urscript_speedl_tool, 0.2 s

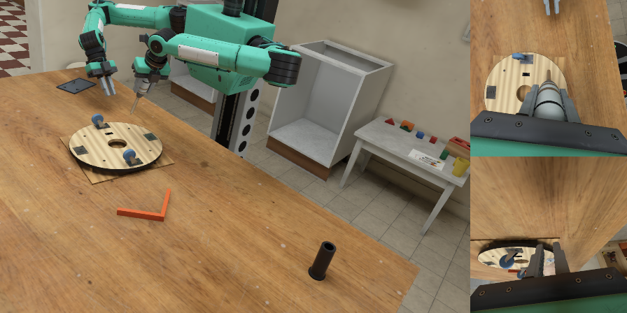R -376 657 1396, 47 79 -39, 61 3 79, 17. L -218 534 1209, -30 91 28, 84 12 53, 35. Base. Camera 752, 10 52 85, 98 -19 0

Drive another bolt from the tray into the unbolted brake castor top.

speedl(in_tool([0.191, -0.013, -0.137, -0.04, 0.51, -0.27]), a=5) # right
rq_move(228) # right
speedl(in_tool([-0.197, -0.087, -0.092, -0.16, -0.65, -0.55]), a=5) # left
rq_move(255) # left
set_base([0.000, 0.000, 0.00])
